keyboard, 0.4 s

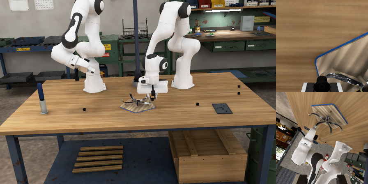R -319 473 1665, 87 50 1, -26 44 86, 42. L 69 659 1622, 0 100 0, -100 0 -1, 21. Camera 1493, -1 36 93, 100 4 0

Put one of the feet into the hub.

L> a1 f3 w1 x21
